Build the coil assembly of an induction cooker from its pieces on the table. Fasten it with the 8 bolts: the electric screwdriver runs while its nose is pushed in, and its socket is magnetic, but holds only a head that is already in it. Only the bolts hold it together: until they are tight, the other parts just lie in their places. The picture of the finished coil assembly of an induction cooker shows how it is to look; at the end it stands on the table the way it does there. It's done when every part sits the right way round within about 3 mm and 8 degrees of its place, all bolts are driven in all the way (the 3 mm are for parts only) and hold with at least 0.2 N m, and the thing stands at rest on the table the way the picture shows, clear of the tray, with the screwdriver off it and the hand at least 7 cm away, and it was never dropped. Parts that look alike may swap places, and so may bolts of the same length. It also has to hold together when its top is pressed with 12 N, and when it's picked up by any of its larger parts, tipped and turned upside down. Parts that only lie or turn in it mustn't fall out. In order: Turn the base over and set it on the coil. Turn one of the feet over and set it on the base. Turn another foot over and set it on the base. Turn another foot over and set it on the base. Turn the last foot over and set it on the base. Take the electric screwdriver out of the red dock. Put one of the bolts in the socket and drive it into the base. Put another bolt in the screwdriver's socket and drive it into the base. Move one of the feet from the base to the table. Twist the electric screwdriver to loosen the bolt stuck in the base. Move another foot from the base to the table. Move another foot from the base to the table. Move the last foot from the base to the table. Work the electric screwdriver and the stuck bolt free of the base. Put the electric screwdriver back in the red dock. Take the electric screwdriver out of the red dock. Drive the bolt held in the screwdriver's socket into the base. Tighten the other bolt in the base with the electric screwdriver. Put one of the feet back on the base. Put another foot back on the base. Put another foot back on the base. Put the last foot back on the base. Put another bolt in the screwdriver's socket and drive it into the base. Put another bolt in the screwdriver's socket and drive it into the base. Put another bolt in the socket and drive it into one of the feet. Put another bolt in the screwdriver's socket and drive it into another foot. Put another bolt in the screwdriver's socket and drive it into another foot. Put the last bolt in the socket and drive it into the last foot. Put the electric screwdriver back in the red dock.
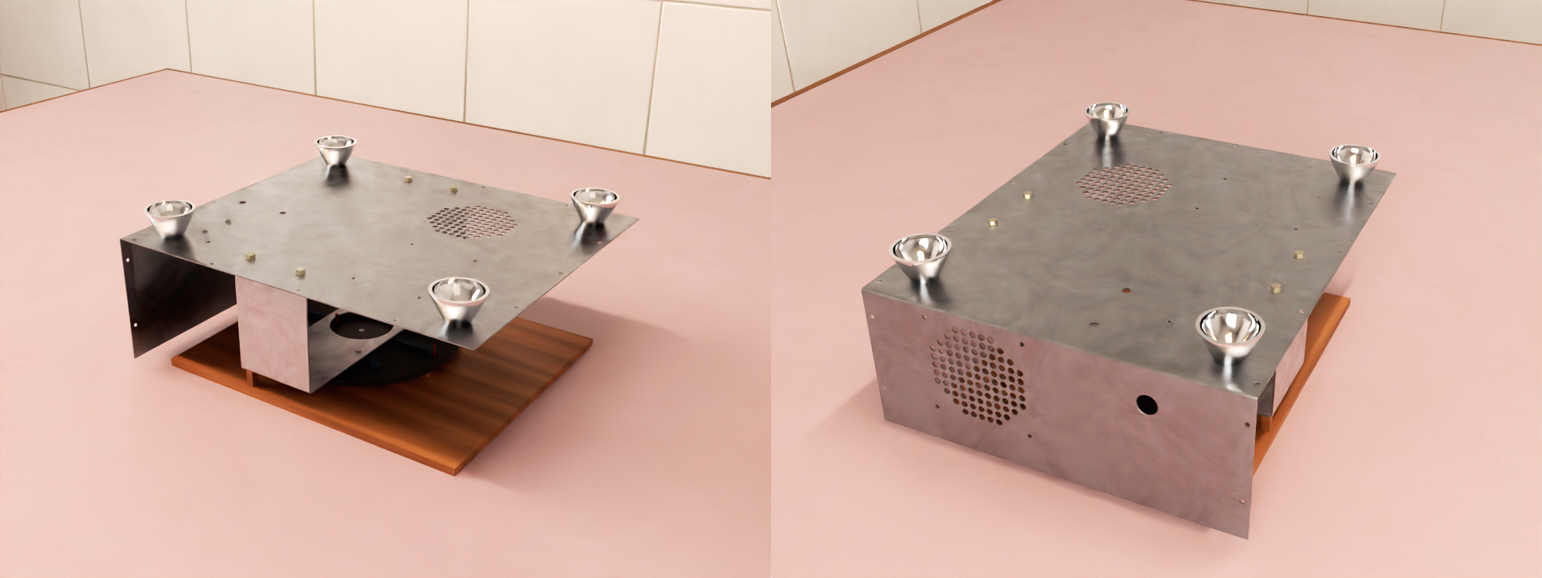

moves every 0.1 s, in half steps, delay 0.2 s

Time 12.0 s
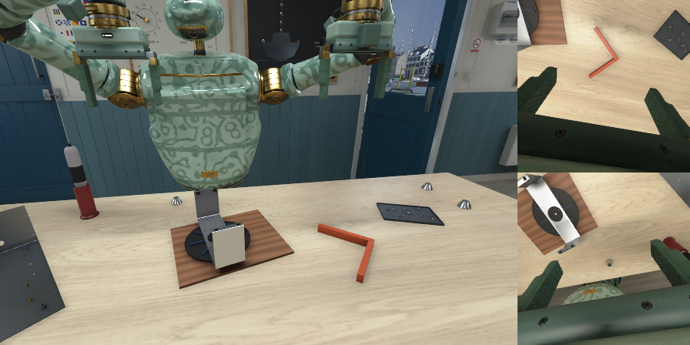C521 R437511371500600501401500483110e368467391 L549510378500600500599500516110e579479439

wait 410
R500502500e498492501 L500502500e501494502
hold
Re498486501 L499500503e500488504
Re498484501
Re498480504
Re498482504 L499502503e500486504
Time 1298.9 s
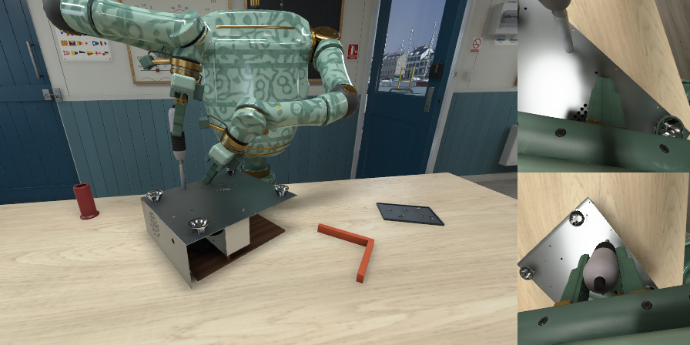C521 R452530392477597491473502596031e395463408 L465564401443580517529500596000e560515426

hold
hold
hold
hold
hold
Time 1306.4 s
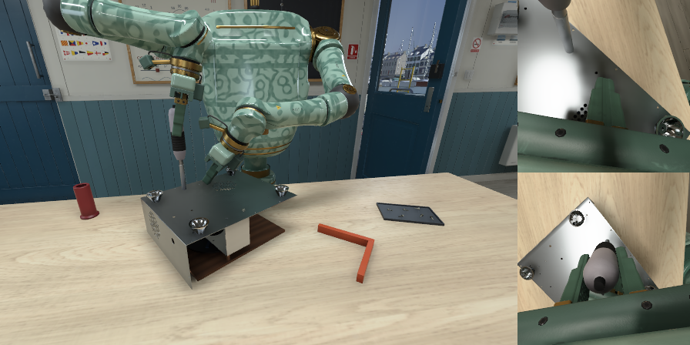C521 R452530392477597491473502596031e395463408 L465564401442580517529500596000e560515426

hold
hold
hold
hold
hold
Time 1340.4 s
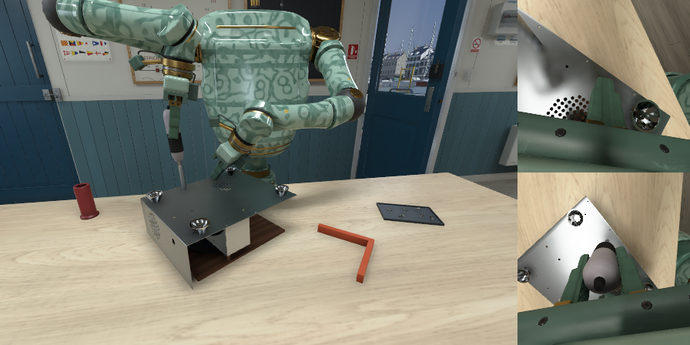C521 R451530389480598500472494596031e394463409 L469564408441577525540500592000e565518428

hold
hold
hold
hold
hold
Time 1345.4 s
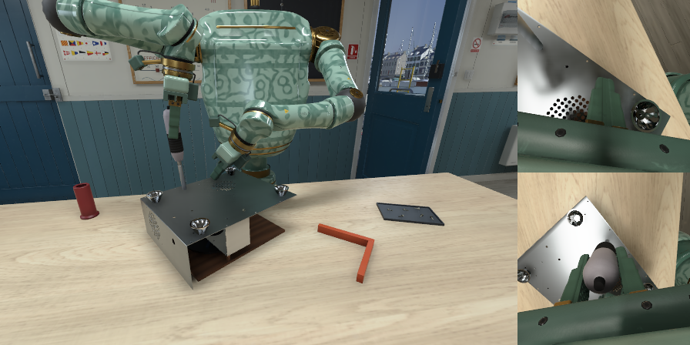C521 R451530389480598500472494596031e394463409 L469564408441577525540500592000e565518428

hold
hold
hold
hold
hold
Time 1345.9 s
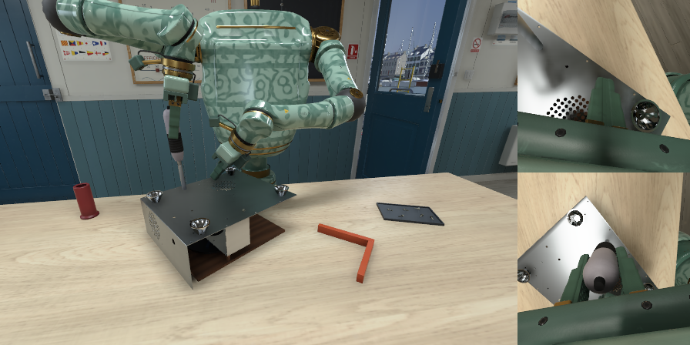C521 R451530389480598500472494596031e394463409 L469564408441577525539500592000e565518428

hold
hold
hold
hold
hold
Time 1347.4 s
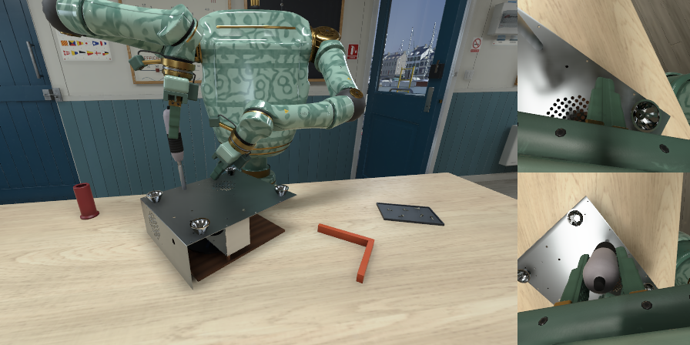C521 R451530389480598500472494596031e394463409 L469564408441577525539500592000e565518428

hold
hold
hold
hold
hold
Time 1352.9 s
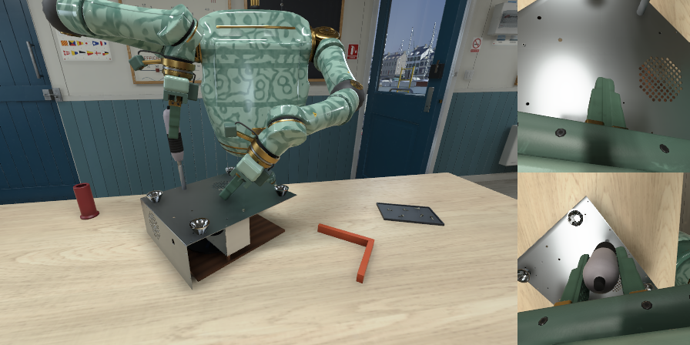C521 R451530389480598500472495596031e394463409 L480564377436576512520501598000e562512424

hold
hold
hold
L499518503
R498500501497500499500
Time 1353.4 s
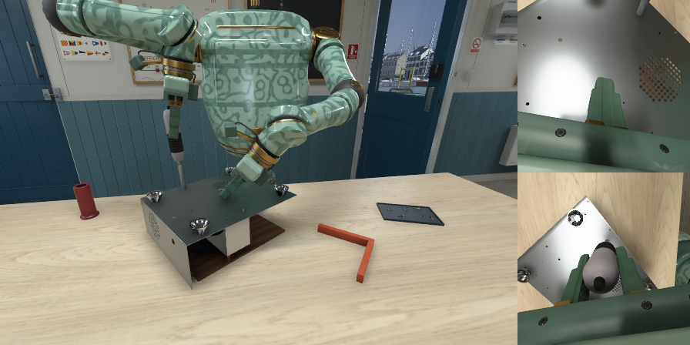C521 R451530389480598500472495596031e394463409 L480564377436576512520501598000e562512424

R498500501495500499500
R498500501
R498500501495500499500 L499520503
R498500504
hold
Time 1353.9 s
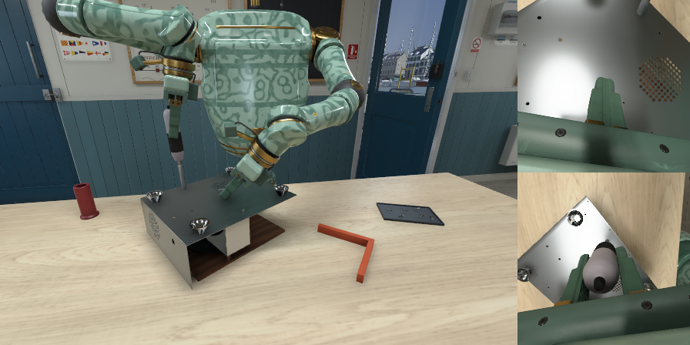C521 R451530390481598497472498596031e392463410 L480564377436576512520501598000e562512424

R500500500497500499500
hold
hold
hold
hold
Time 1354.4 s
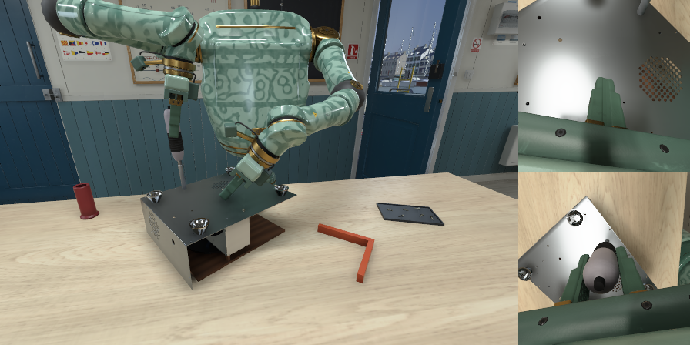C521 R451530391481598496472499596031e392463410 L480564377436576512520501598000e562512424

hold
hold
hold
hold
hold
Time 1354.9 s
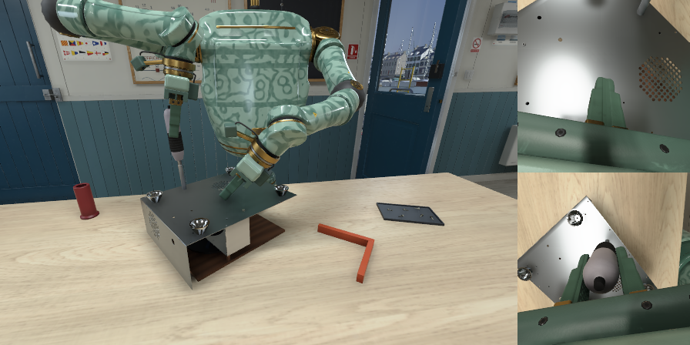C521 R451530391481598496472499596031e392463410 L480564377436576512520501598000e562512424

R498500501497500499500
R499498503495500499500
R498498501495500499500
R498498501495500499500
R499498503492500498500
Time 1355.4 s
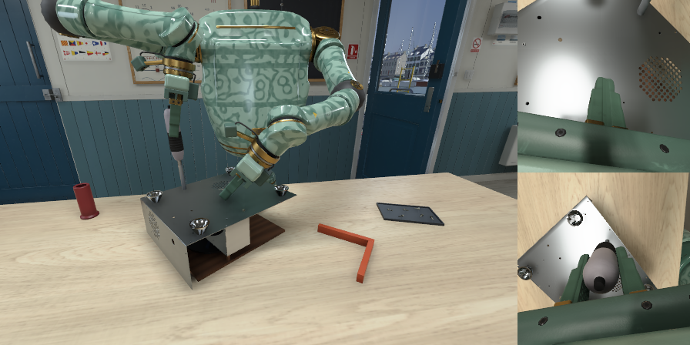C521 R451530391482598494472501596031e391464411 L480564377436576512520501598000e562512424

R499500503
hold
hold
hold
hold
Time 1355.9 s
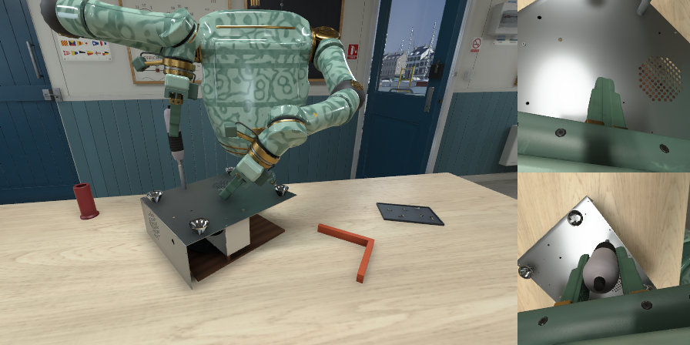C521 R450530392482598492471502596031e391464411 L480564377436576513520501598000e562512424

hold
hold
hold
hold
hold
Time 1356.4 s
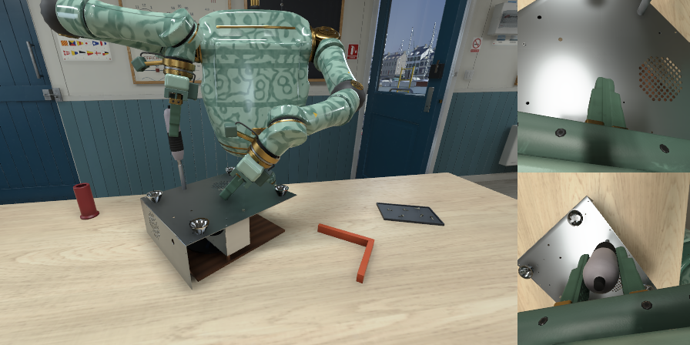C521 R450530392482598492471502596031e391464411 L480564377436576513520501598000e562512424

R500498500495500499500
R498498501
R497498502492502498500 L497520502501500497500
R495498503492502498500
R495498503492500498500
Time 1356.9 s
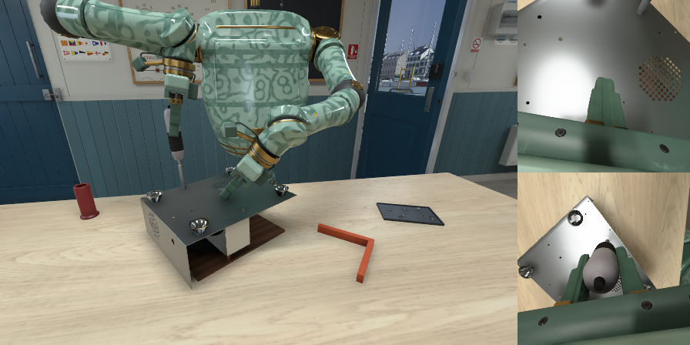C521 R450530392482598491472503596031e390464411 L480564377436576513520500598000e562512424

hold
R497498502492500498500 L499520503
hold
hold
R497498502
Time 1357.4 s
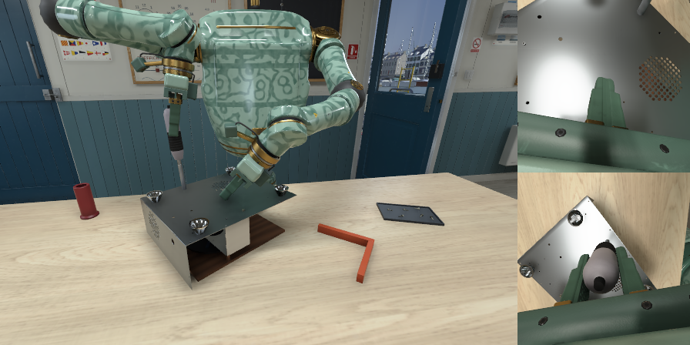C521 R450530393483598490471504596031e389464412 L480564377436576513520500598000e562512424

R497498502493502500500
hold
hold
hold
hold
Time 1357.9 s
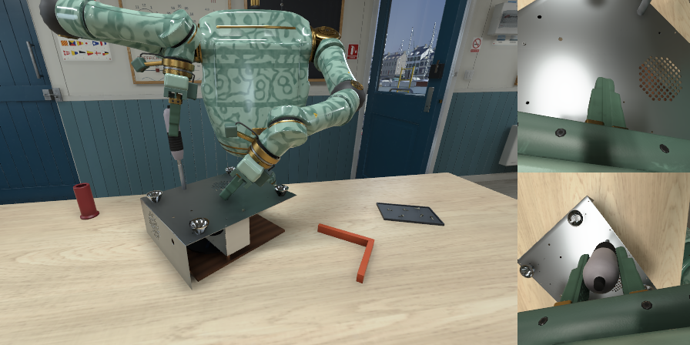C521 R450530393483598491471504596031e389464412 L480564377436576513520500598000e562512424

hold
R497500502
R498504501
R498506501
R497510502
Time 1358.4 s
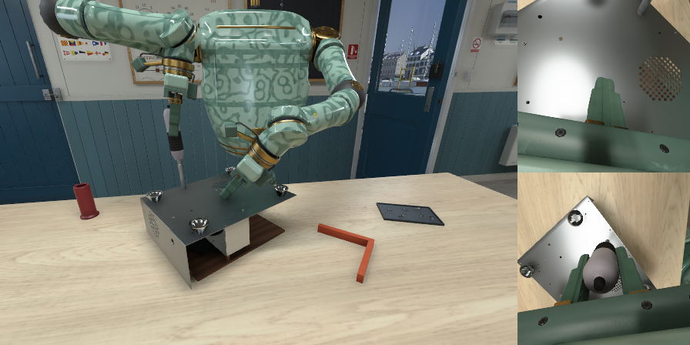C521 R450530393483598490471504596031e389464412 L480564377436576513520501598000e562512424

R497512502
R496512500
hold
hold
hold
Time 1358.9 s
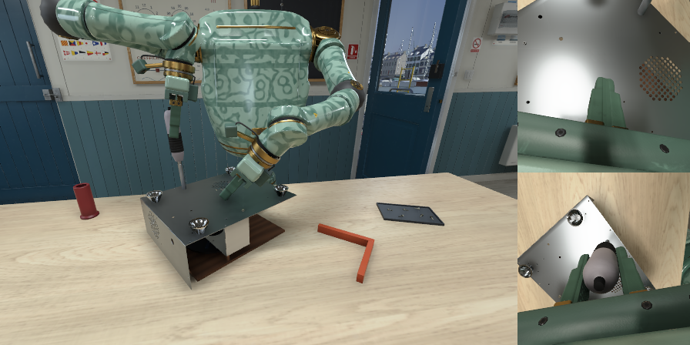C521 R450531393483598490471505596031e389464412 L480564377436576513520501598000e562512424

hold
hold
hold
hold
hold
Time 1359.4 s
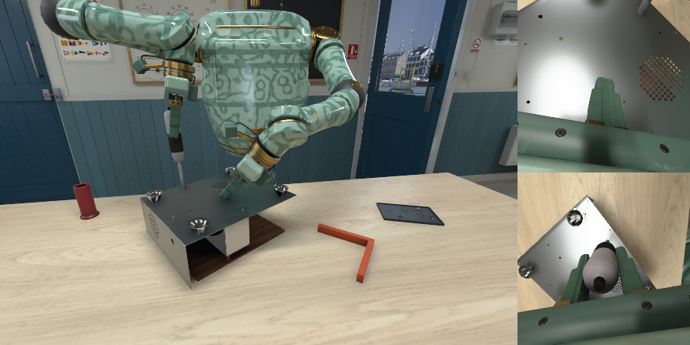C521 R450531393483598490471504596031e389464412 L480564377436576513520501598000e562512424

hold
hold
L498520504
hold
hold
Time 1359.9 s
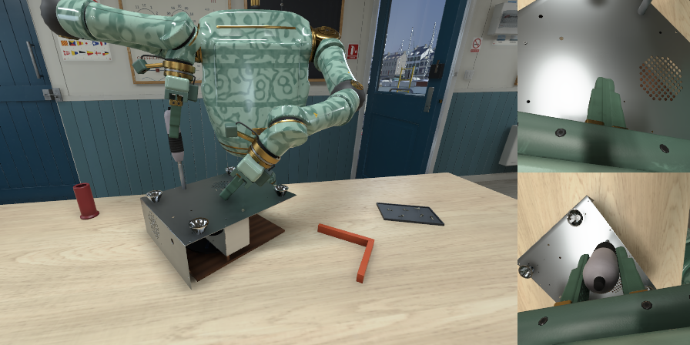C521 R450531393483598490471504596031e390464412 L480564377436576513520501598000e562512424

hold
hold
hold
hold
R497498499500500500500 L497500499500500500500
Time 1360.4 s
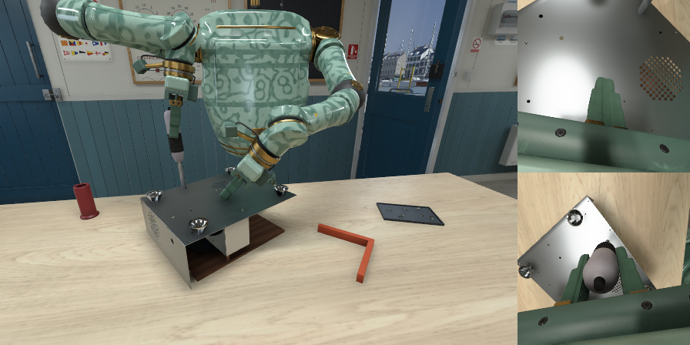C521 R450531393483598490471504596031e390464412 L480564377436576513520501598000e562512424

L497500499
R499504503
hold
hold
hold
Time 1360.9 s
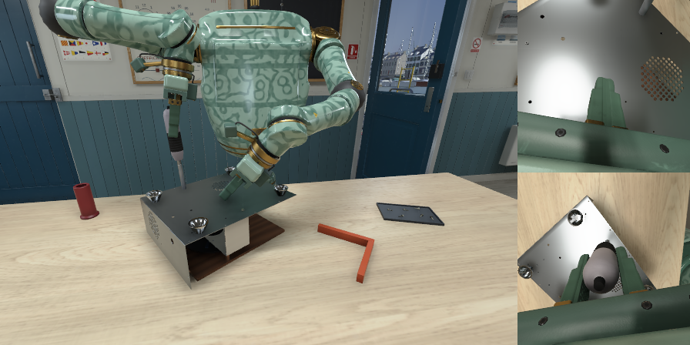C521 R450530392483598491470503595031e390464412 L480564377436576513520501598000e562512424

hold
hold
hold
hold
hold
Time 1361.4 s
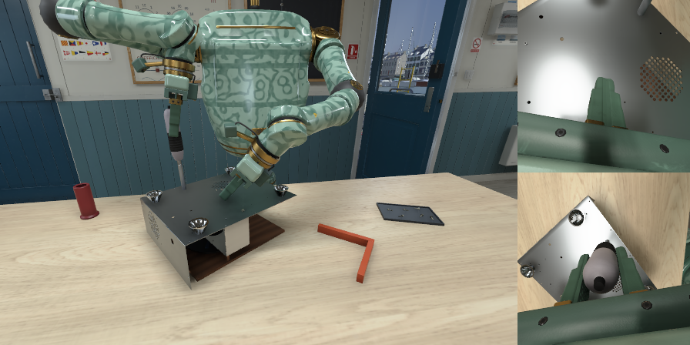C521 R450530392483598490471505596031e390464412 L480564377436576513520501598000e562512424

hold
hold
hold
hold
hold
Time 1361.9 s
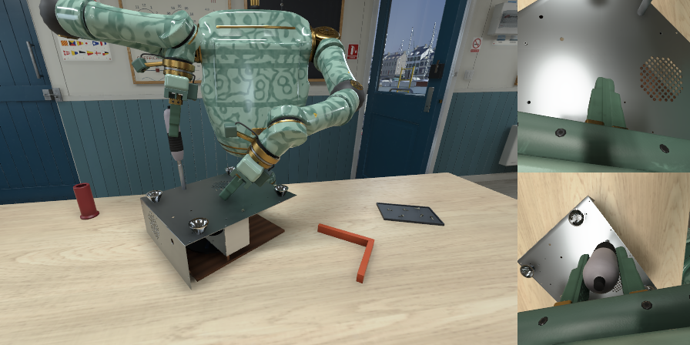C521 R450530393483598490471505596031e390464412 L480564377436576513520501598000e562512424

hold
hold
hold
hold
hold
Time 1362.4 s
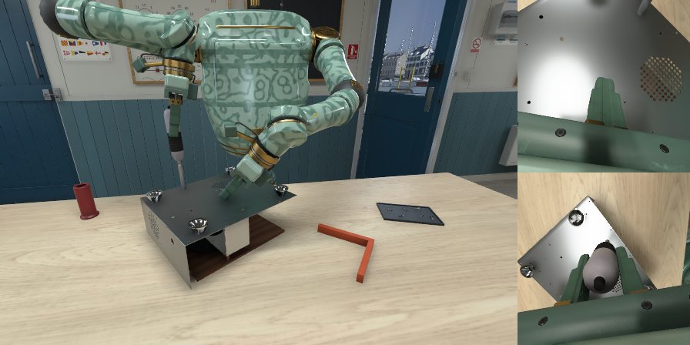C521 R450530392483598490471505596031e390464412 L480564377436576513520501598000e562512424

hold
hold
hold
hold
hold
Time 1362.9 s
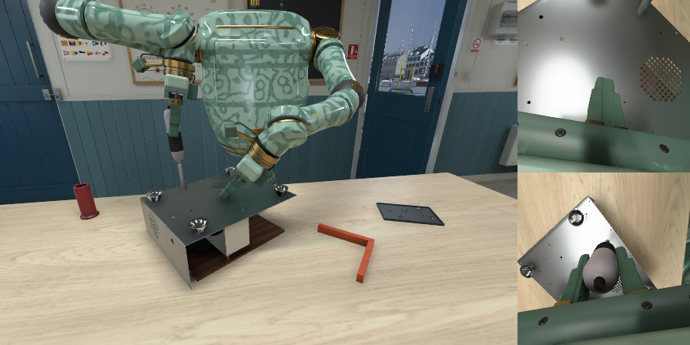C521 R450530392483598490471505596031e390464412 L480564377436576513520501598000e562512424

hold
hold
hold
hold
hold
